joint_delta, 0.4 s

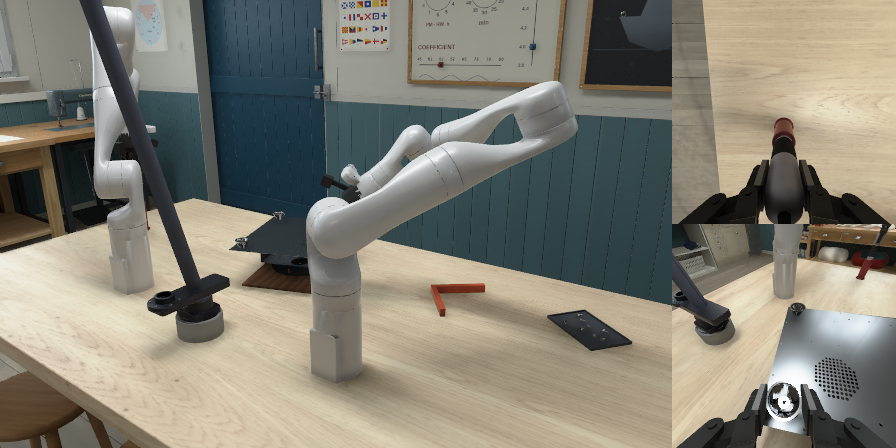R joints -41 66 -81 120 23 44 74, 302 -96 162, -38 65 -66, 86 50 0, 34. L joints -49 31 8 89 -4 61 58, 351 725 185, 0 0 -100, 0 -100 0, 31. Camera -679 -907 599, 75 58 -31, 61 -79 -2

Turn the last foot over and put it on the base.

R500500503502503496500466 L500500500500500500500490
